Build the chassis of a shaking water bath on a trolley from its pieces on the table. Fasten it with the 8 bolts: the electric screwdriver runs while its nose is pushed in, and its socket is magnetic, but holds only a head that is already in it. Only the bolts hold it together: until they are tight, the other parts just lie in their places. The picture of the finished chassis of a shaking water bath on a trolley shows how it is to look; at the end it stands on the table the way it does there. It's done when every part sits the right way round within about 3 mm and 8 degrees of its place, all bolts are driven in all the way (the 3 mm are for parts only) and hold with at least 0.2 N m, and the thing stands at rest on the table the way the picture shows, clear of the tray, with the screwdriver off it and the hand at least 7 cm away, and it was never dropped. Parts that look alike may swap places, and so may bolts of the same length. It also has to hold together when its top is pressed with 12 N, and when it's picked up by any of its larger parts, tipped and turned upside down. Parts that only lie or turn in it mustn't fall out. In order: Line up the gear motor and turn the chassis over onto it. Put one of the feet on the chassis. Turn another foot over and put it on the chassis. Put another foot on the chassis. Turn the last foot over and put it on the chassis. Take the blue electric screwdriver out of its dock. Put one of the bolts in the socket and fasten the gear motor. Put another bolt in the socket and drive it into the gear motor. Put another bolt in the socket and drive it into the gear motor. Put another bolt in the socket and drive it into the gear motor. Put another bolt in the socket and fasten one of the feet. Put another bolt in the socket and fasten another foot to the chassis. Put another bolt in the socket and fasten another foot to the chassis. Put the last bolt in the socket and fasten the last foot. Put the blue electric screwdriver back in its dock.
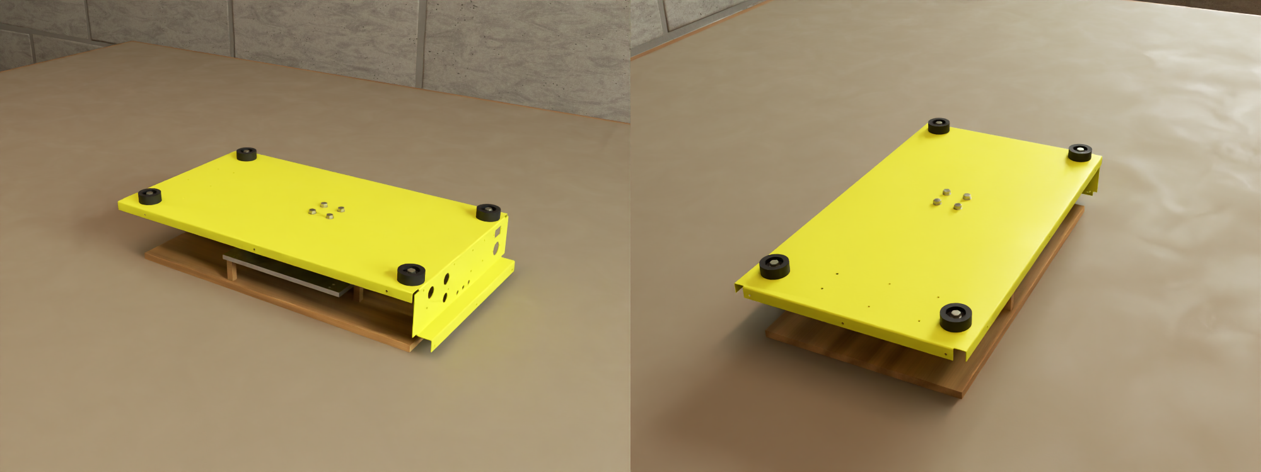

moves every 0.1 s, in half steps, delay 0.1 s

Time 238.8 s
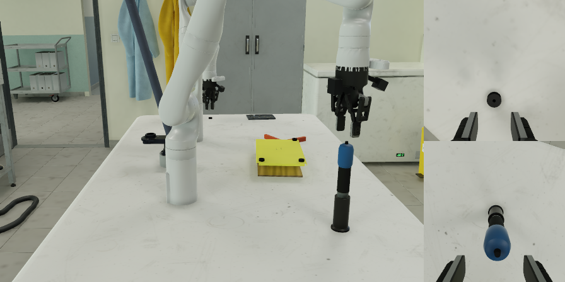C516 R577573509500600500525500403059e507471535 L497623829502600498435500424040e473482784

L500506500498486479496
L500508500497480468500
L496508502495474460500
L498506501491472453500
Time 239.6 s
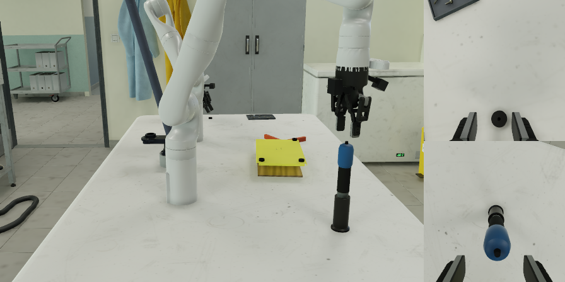C516 R577573509500600500525500403059e507471535 L495626830555583497471516406036e427499786

L496506500482476453500
L497504499479478452500
L496506500479482455500
L498506501480484458500
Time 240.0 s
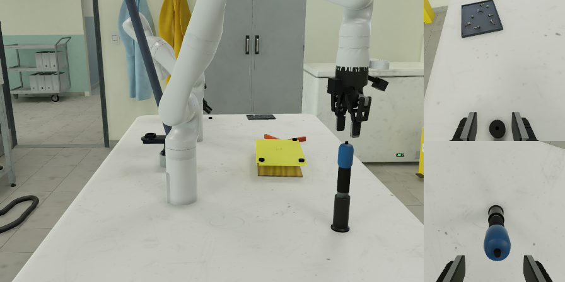C516 R577573509500600500525500403059e507471535 L494627830580560497491507401036e404520785

L498504501483488468500
L498502501489494479500
hold
L499502498498498496500
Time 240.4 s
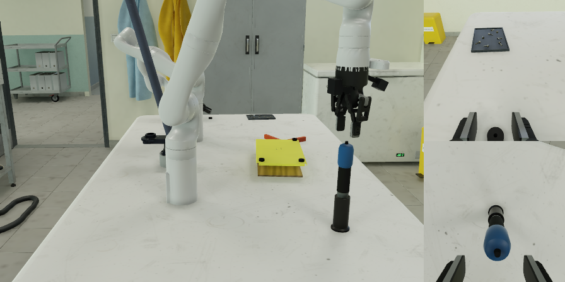C516 R577573509500600500525500403059e507471535 L493628830589546497497500400036e396532784

L502500499
hold
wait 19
L500502500
L500508500
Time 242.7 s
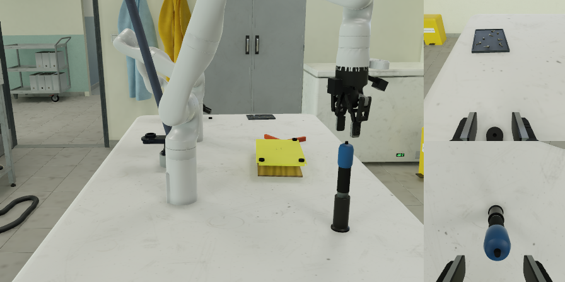C516 R577573509500600500525500403059e507471535 L493628830589546498498500400036e396533784

L500516500
L502522499
L501524497
L499520498
